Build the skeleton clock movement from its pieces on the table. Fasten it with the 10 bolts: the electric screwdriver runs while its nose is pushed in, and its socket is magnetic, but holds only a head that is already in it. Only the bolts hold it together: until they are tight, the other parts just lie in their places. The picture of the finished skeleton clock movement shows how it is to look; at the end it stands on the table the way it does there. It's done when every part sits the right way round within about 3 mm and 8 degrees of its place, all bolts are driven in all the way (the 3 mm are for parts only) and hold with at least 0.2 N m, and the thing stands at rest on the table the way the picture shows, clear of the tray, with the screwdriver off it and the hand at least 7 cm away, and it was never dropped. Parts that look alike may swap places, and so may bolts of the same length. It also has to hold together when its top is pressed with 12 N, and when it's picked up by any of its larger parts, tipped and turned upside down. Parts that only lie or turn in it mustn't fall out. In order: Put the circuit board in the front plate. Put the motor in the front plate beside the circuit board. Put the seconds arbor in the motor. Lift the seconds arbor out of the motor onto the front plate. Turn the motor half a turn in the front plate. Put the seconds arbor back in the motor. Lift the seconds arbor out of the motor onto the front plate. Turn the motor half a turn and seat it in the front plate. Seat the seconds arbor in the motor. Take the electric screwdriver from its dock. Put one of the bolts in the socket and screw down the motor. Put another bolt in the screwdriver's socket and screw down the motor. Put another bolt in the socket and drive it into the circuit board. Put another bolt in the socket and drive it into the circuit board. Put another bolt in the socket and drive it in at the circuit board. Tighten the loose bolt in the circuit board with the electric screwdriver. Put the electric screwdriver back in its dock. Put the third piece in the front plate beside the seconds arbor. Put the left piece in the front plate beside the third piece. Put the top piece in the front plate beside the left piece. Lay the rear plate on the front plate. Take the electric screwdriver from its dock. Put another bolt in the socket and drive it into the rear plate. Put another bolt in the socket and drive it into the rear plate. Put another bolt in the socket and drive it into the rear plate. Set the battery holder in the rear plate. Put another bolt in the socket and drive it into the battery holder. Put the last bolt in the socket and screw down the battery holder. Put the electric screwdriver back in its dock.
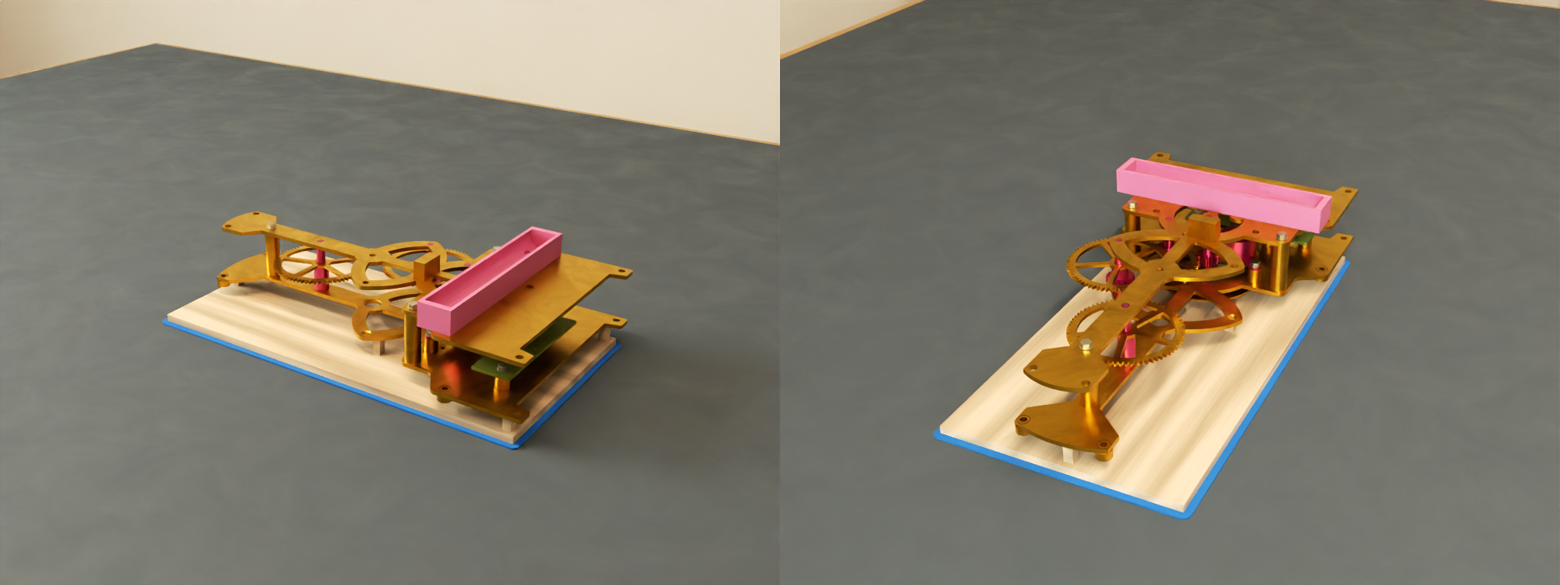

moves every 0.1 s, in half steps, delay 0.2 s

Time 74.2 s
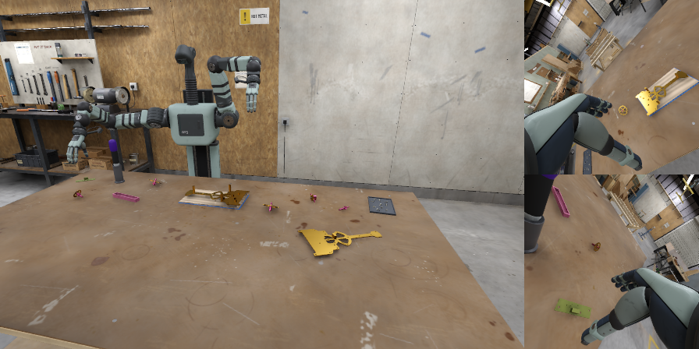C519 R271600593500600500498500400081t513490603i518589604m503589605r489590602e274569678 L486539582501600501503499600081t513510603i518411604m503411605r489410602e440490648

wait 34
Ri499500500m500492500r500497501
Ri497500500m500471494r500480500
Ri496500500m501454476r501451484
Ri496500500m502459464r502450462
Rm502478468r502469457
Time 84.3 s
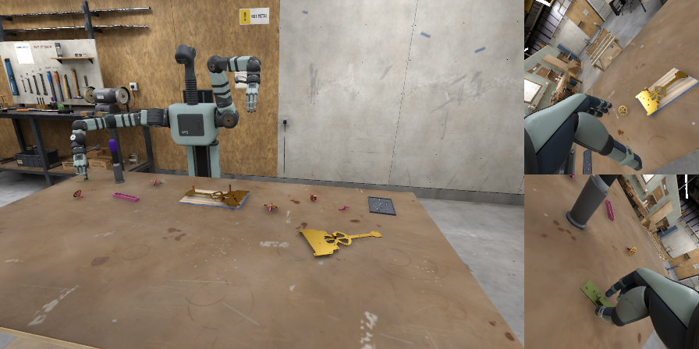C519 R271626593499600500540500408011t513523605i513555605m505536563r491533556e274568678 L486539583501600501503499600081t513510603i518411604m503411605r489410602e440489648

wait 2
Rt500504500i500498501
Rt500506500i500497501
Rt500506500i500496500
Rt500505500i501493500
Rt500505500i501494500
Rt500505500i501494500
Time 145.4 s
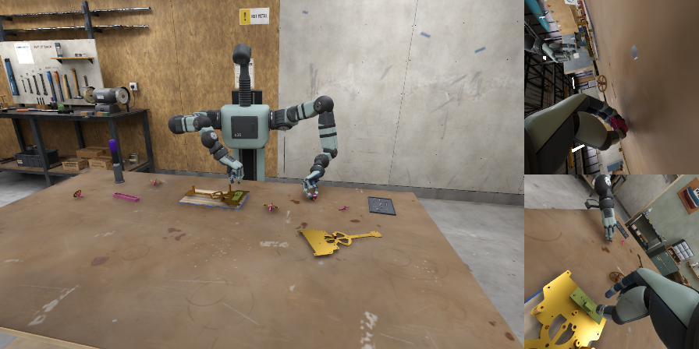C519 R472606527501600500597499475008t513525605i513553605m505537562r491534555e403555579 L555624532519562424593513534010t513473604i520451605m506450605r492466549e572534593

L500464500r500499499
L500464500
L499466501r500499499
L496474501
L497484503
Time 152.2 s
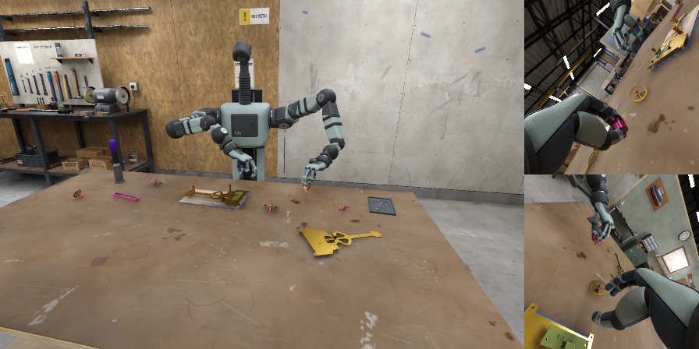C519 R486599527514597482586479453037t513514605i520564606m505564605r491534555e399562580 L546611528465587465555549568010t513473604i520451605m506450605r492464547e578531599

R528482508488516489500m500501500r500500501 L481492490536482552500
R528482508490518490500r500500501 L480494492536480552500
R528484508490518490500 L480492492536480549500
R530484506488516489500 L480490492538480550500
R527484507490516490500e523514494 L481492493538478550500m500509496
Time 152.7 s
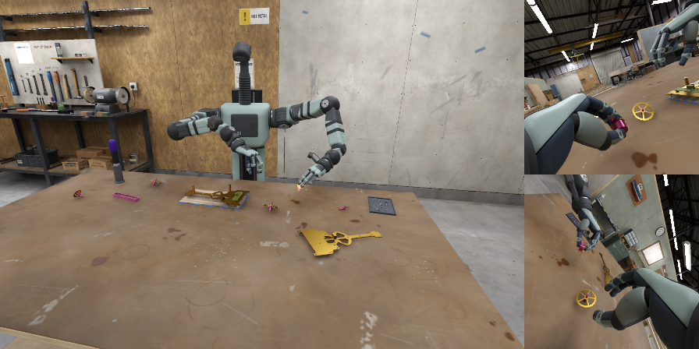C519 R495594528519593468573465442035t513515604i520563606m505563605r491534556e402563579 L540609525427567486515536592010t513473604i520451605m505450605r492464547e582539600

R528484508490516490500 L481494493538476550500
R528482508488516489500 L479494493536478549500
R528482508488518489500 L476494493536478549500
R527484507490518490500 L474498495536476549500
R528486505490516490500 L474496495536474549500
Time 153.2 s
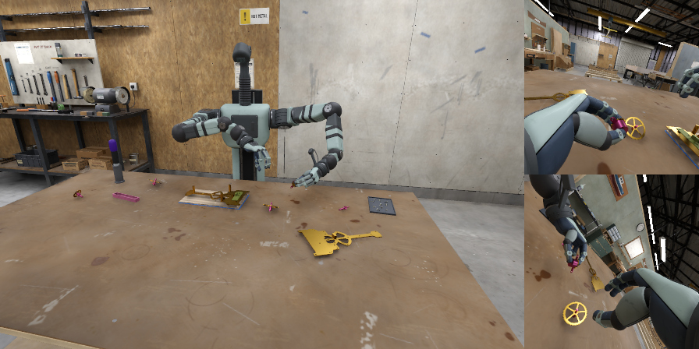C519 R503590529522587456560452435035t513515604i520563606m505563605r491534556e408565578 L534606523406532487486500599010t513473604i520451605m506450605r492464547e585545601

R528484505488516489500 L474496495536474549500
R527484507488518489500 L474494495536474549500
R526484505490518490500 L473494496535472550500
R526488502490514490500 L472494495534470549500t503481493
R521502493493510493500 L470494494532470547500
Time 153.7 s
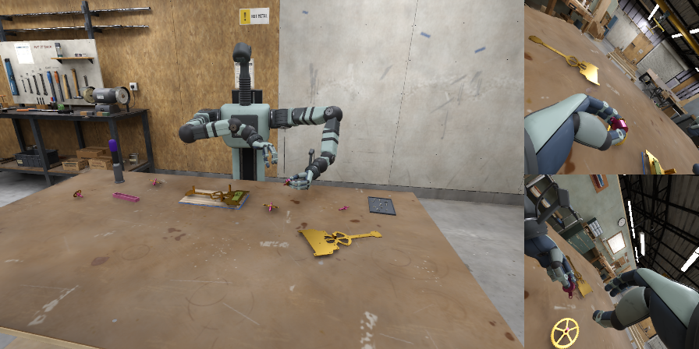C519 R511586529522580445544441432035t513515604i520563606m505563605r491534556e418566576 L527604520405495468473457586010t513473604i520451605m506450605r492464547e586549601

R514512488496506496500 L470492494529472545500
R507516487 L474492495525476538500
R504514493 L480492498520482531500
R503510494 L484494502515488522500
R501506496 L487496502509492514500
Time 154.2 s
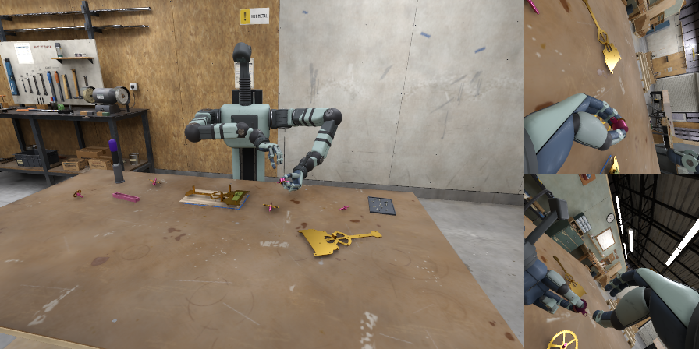C519 R515588526521578441538437432035t513515604i520563606m505563605r491534556e422564576 L521603518421474444476429566010t513473604i520451605m506450605r492464547e585551599

L493498502504494507500
R499500501
Re503508500
hold
hold
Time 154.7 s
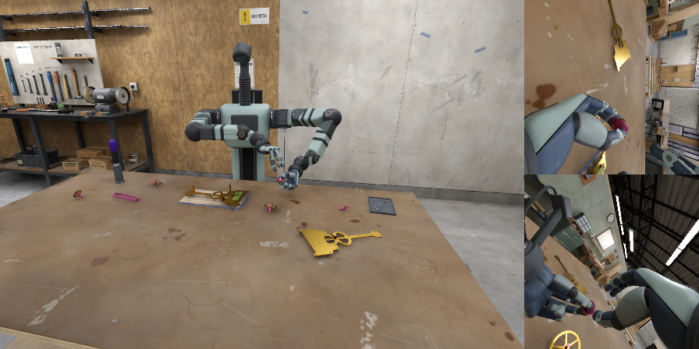C519 R516590525521578441538437432035t513515604i520563606m505563605r491534556e422564576 L520602518427471438480423561010t513473604i520451605m506450605r492464547e585552599

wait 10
Lt503481493
hold
hold
hold
hold
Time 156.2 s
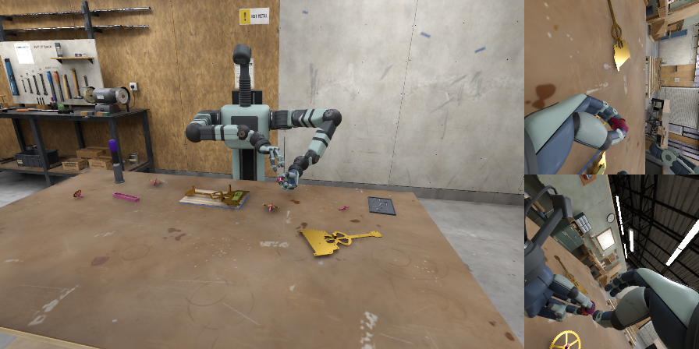C519 R516590525521578441539437432035t513515604i520563606m505563605r491534556e422564576 L520602518427471438480423561010t513473604i520451605m506450605r492464547e585552599

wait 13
Li498509497
hold
hold
R500510497497504503500
R501526490493508504500
R503528486493506504500
R503524486
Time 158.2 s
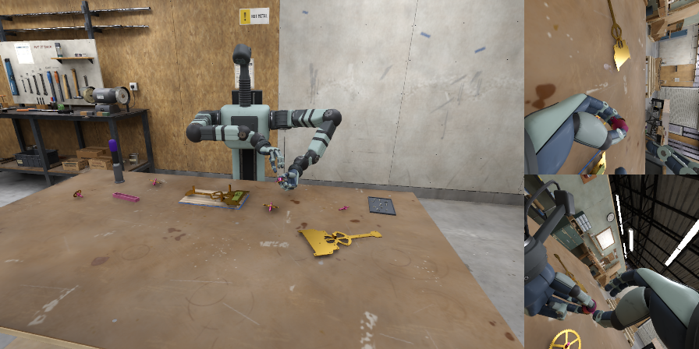C519 R516592524518577438538437432035t513515604i520563606m505563605r491534556e424564576 L520602518427471438479423561010t513473604i520450606m506450605r492464547e585552599

R500512492
R499502499
hold
hold
hold
hold
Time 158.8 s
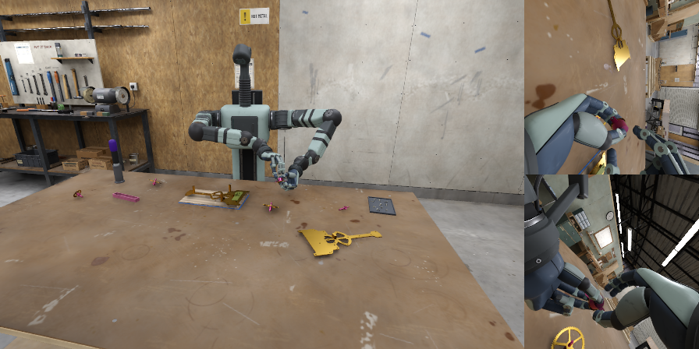C519 R517596521517576437538436433035t513515604i520563606m505563605r491534556e426563576 L520602518427471438479423561010t513473604i520450606m506450605r492464547e585552599

hold
hold
hold
hold
hold
hold
hold
Lt502482493
Lm499510495
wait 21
R499500501
R503506494500500503500
R507510490501502504500
R507512487
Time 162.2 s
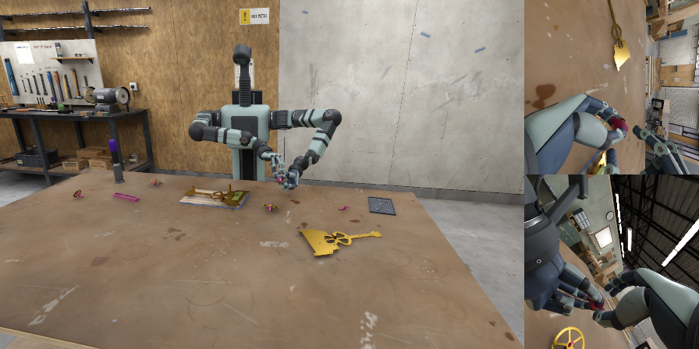C519 R517597521516576437538437433035t513515604i520563606m505563605r491534556e427563576 L520602518427471438479423561010t513473604i520450606m506450605r492464547e585552599

R503510489
R500504494 Lt501482493
hold
hold
hold
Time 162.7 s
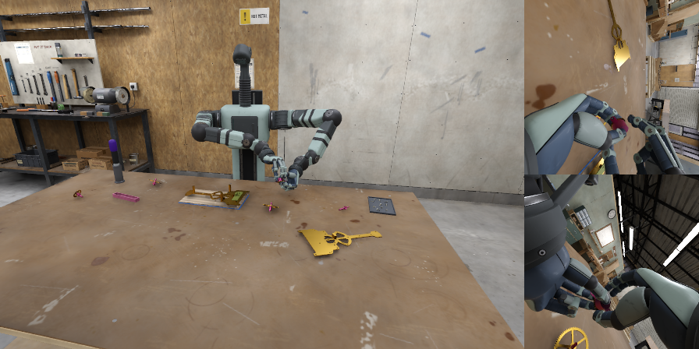C519 R518599518515577438538437432035t513515604i520563606m505563605r491534556e429564576 L520602518427471438479423561010t513473604i520450606m506450605r492464547e585552599

hold
hold
R497500503
hold
R497500503
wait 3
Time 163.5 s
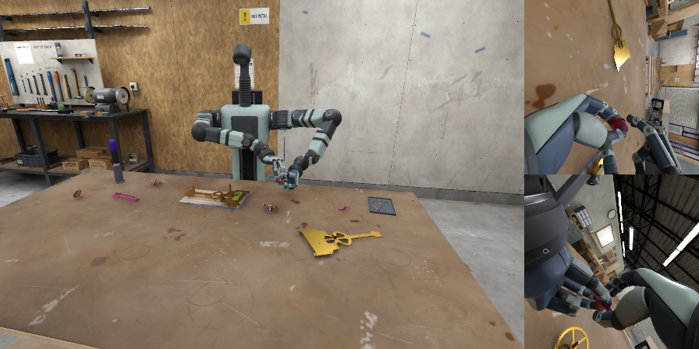C519 R518599518515577438538437432035t513515604i520563606m505563605r491534556e429564576 L520602518427471438479423561010t513473604i520450606m506450605r492464547e585552599

Rt500503500i500496500m500498500
Rt500506500i500493500m500494500
Rt500509500i500490500m500491500
Rt500511500m500489500
Rt500510500i500493499
Rt500500499i500497499m500499499
Rt501505498i499495498m500498498r500500499
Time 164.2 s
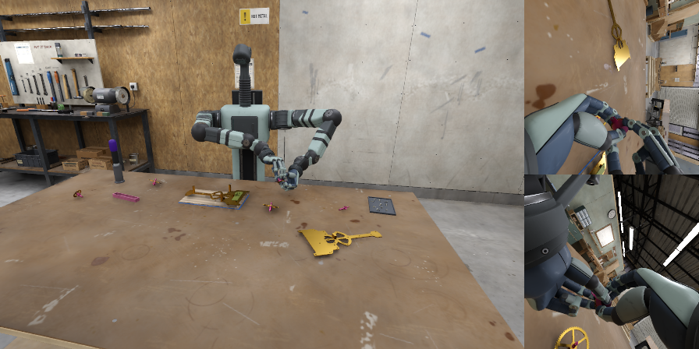C519 R518599518515577438538437432018t513524605i521553606m505554606r491534556e429564576 L520602518427471438479423561010t513473604i520450605m506450605r492464547e585552599

Rt501511496i498493498m500495497r500500497 Lt503482493
Rt501514496i498492498m500494498
R497498503m500494498r500500498
Rt501513496i499491497m500493497r500500498
Rr500500498
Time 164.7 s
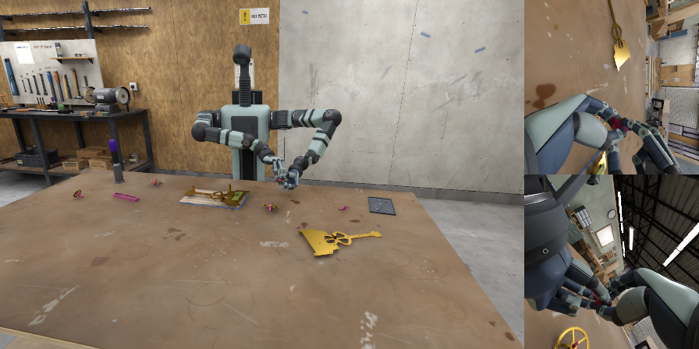C519 R518599518515577438538437432017t513525604i520553606m505554605r491534553e429564576 L520602518427471438480423561010t513473604i520450605m506450605r492464547e585552599

Rr500500498
Rr500500498 Lt501486496i499507498m499507497
Rr500500498 Lt500495499i500502499m500503499
Rr500501498 Lt500501500i500499500m500499500
Rm500494498r500501498
Li500499500m500499500
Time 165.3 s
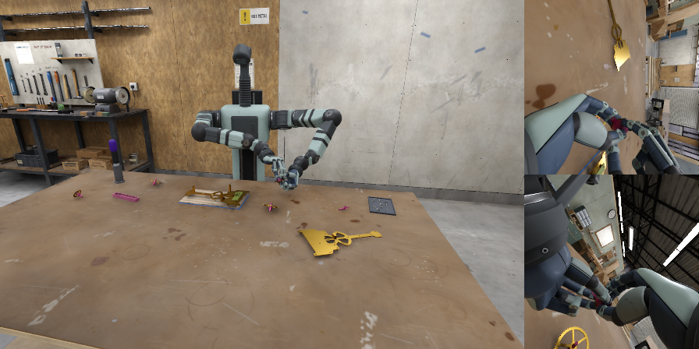C519 R518599518515577438538437432016t513525604i521552605m505554605r491534549e429564576 L520602518427471438480423561012t512474604i520449606m506450605r492464547e585552599

Rt502513496r500501499 Lt501500500i500499500m500499500
Rr500501499 Lt501502500i500497500m500497500
Rm500493498 Lt500507500i500493500m500491500r500501502
Rr500501499 Lt500508500i500493500m500489500r500501504
Lt500504500m500490500r500501504
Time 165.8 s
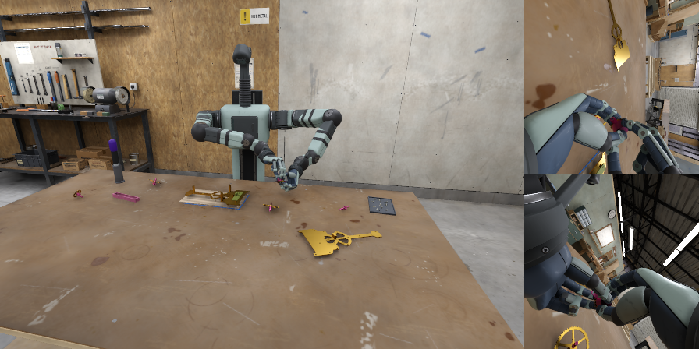C519 R518599518515577438538437432016t513524604i521552605m505554605r491536547e429564576 L520602518427471438480423561019t513477604i520445606m506446605r492464547e585552599

L499498501m499496500r500501505
Lt500499500m499501500r500501504
Lm500503500r500501504
hold
hold
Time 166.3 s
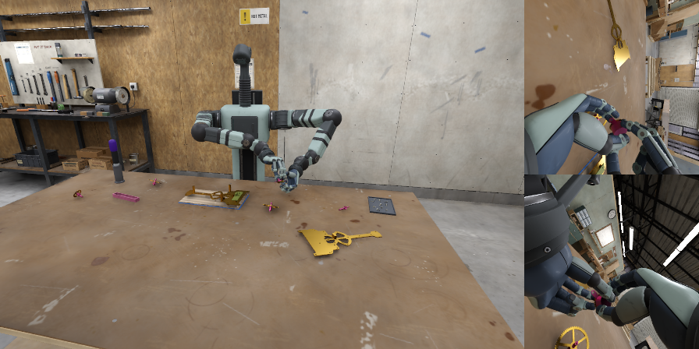C519 R518599518515577438538437432016t513524604i521552605m505554605r491537547e429564576 L520602517427471438480423561029t513481604i520441606m505439605r492466554e585552599

Lm500501500
hold
Ri498492498
L503500508
L510502515
L520506522
L527512529
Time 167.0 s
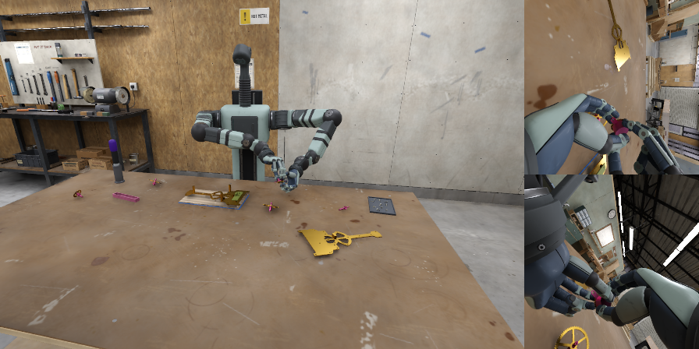C519 R518599518515577438538437432016t513524604i520552606m505554605r491537547e429564576 L522603519427471438479423561028t513481604i520441606m505440605r492466555e586552601

L529512531e517506519
Re500504500 L525510526
L513506518
hold
hold
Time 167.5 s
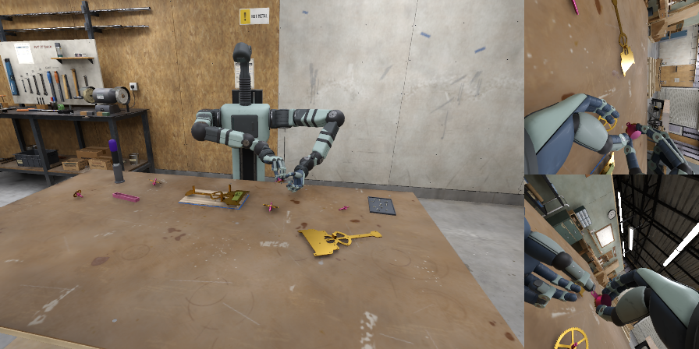C519 R518600518515577438539438432016t513524604i520552606m505553605r491537547e429564576 L528606525427471438479423560028t513481604i520441606m505440605r492466555e591554607

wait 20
Rt501514496
hold
hold
hold
hold
hold
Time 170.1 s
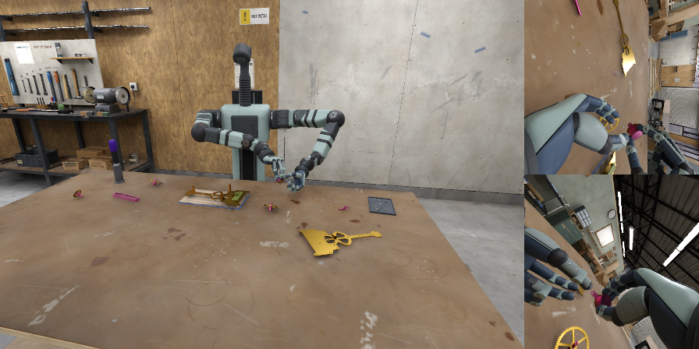C519 R518599518515577438538437432016t513524604i520552606m505554605r491537547e429564576 L528606525427471438479423561028t513481604i520441606m505440605r492466555e591554607

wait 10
R492498503501500501500m500494497 L496500501497504494500
R485498505504498501500 L491500497493512485500
R476498505509498503500 L486500495487520473500
R465498505511498505500 L480498492481526462500
R459498505514496505500 L476500491478532454500
R458498504514496505500 L473500491476534450500
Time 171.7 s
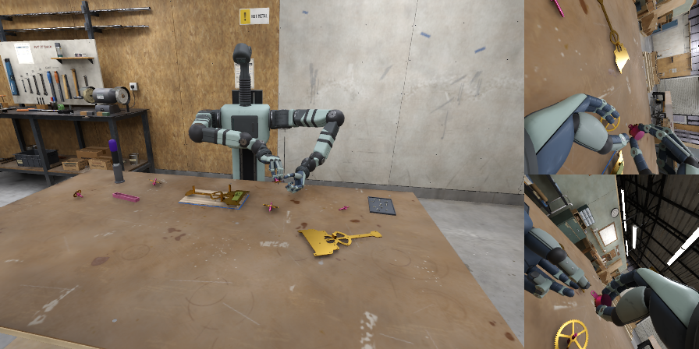C519 R513599519514581442541442429016t513524604i520552606m505553605r491537547e424565576 L525606524415480451475434571028t513481604i520441606m505440605r492466555e589552604

R458498504516496507500 L473500491475534451500
R456498505517496505500 L474500492475534451500
R458498507517496505500e472508503 L474500492476536450500
R456500505516496507500 L471500489476536450500
R456500505514496505500 L469500489475534451500
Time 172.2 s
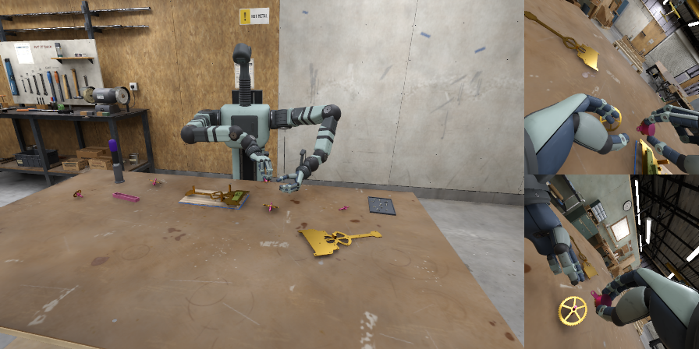C519 R501600521511590457547457423016t513524604i520552606m505553605r491537547e415567577 L517608522403520486480468592028t513481604i520441606m505440605r492466555e581544597

R458498507514496505500 L470500491475534451500
R456494508516496507500 L469496492476536450500
R455494509516496507500 L469498492476536450500
R456496508517496505500e480494503 L467498494475534451500
R458498507517496505500 L467500494474534450500
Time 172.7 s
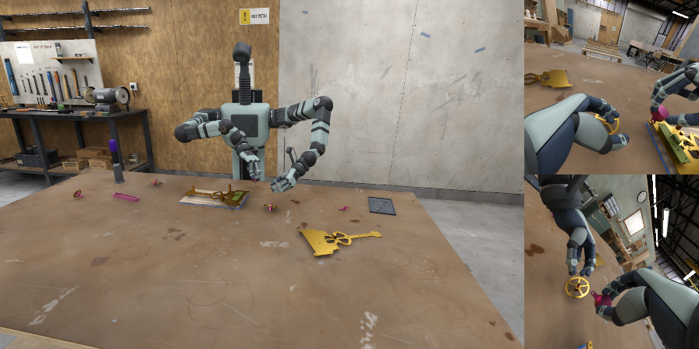C519 R491600522508595469552470420016t513524604i520552606m505553605r491537547e408564578 L510610520418557505501493600028t513481604i520441606m505440605r492466555e568534590

R458500507516496507500 L467502494476534450500
R456496505514496505500 L466502495476536450500
R458498507514496505500 L463500495474536450500
R456500508516496507500t502514496 L465500496474534450500
R456500508516496507500 L465500496476534450500e409478499
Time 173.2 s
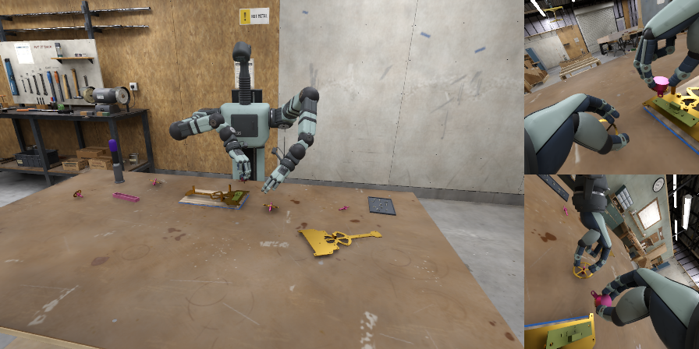C519 R478600524503599485556486419016t513524604i520552606m505553605r491537547e402562579 L502612518460591507538510592028t513481604i520441606m505440605r492466555e549524586

R453500505516496507500e482482505 L466502495476534450500
R455500504516496507500e482470507 L466502495475534451500e410490502
R458498507514496505500e482464507 L465504496475536451500
R466506509513496504500 L469508501479532455500
R480508503509498503500 L476500499482524464500
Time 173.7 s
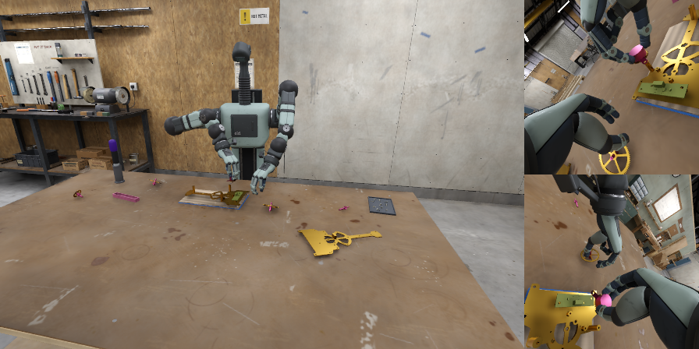C519 R467601526498600499560500420016t513524604i520552606m505553605r491537547e397556581 L495613516501600492566505575028t513481604i520441606m505440605r492466555e525518587

R493518504 L484504502487518473500
R500514503 L490504502490514482500
R501508501 L496502501493508487500
hold
R500500503
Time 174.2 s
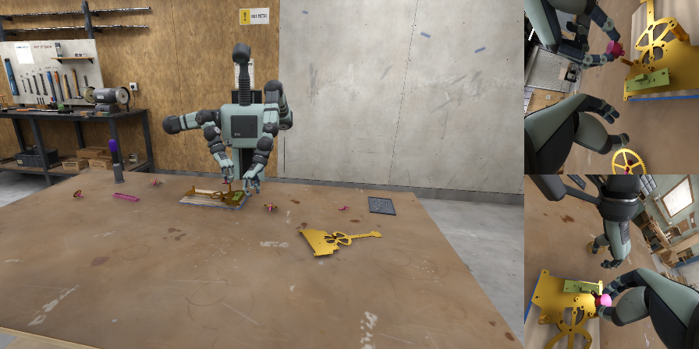C519 R464604527497600503560504420016t513524604i520552606m505553605r491537547e396556581 L491614515522595478578497563028t513481604i520441606m505440605r492466555e512518589

L500500503
Rt501514496m499494498
hold
hold
hold
hold
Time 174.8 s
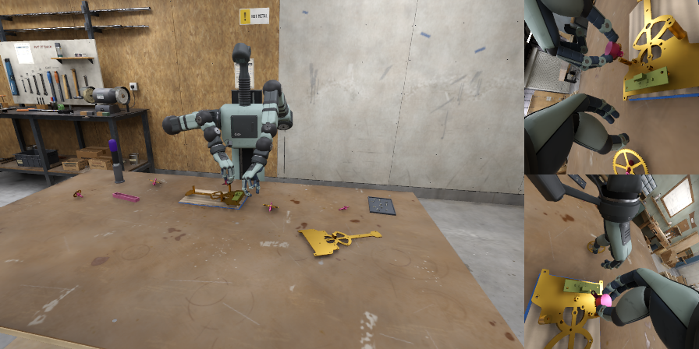C519 R464605527497600502560504420016t513524604i520552606m504553605r491537547e396556581 L491614515522595478578497563028t513481604i520441606m505440605r492466555e512518589

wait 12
R501506504
R501514504497500500500
R501526501
R500536500
R499538501
R499532501t501514496
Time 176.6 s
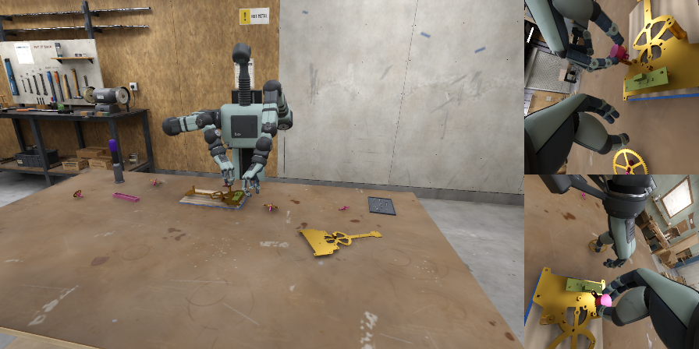C519 R464610527497600501560503420016t513524604i520552606m504553605r491537547e395559581 L491614515522595478578497563028t513481604i520441606m505440605r492466555e512518589

R501524501
R503518500
R504510501
hold
hold
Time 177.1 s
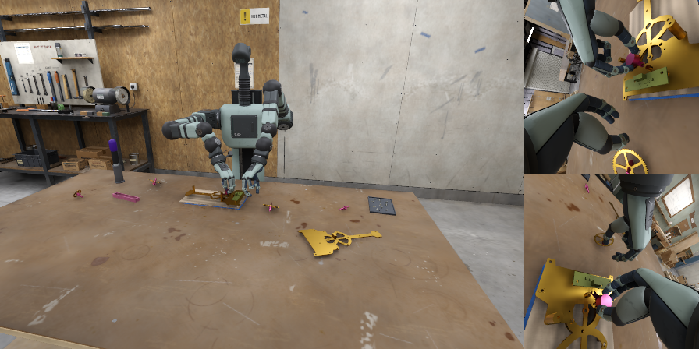C519 R464616526497600501560503420016t513524604i520552606m504553605r491537547e395563581 L491614515522595478578497563028t513481604i520441606m505440605r492466555e512518589

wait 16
Rt501514496
hold
hold
hold
hold
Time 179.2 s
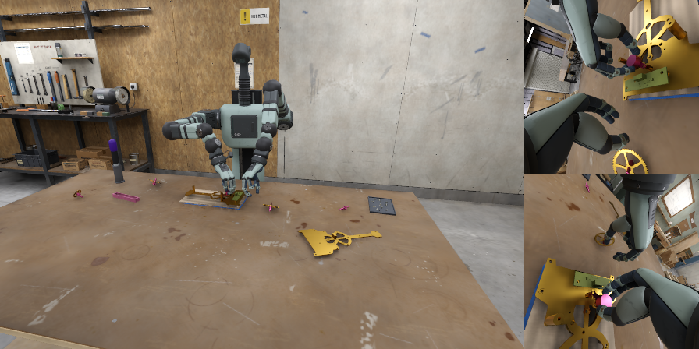C519 R464617526497600501560503420016t512524604i520552606m504553605r491537547e395563581 L491614515522595478578497563028t513481604i520441606m505440605r492466555e512518589

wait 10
Rm501495498
hold
hold
R500500503m500494498
R499502504501500499500
R499502504503500497500
